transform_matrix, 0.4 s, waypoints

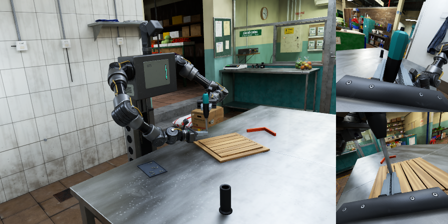R 516 -9 95, 42 90 -11, 91 -42 0, 2. L 525 -7 243, 57 -82 -1, -82 -57 0, 32. Base. Camera 1369 -1083 588, -71 66 -25, 69 72 -7
right matrix: 0.046 0.906 0.422 0.516 0.095 -0.424 0.901 -0.009 0.994 -0.002 -0.106 0.095; gripper: 0.002
left matrix: 0.007 -0.820 0.572 0.525 -0.009 -0.572 -0.820 -0.007 1.000 0.001 -0.011 0.243; gripper: 0.032
base: 0.000 0.000 0.000

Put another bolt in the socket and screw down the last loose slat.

right matrix: 0.042 0.908 0.418 0.515 0.090 -0.420 0.903 -0.009 0.995 0.000 -0.099 0.097; gripper: 0.003
left matrix: 0.004 -0.820 0.572 0.524 -0.008 -0.572 -0.820 -0.007 1.000 -0.002 -0.009 0.246; gripper: 0.000
